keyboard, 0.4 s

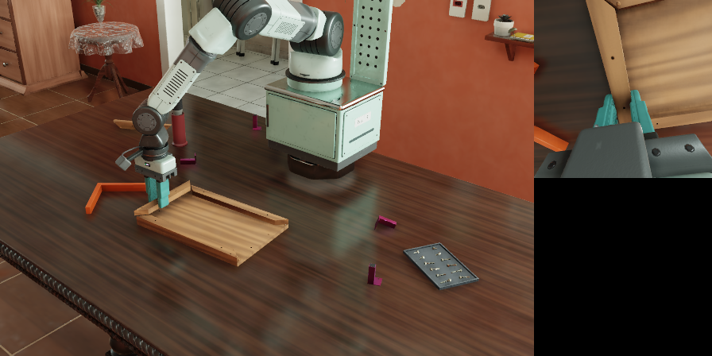R -273 776 1400, -1 100 0, 81 1 -59, 23. Camera 815, 0 46 89, 100 0 0

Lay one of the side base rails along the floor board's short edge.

> d2 f8 w1 x23
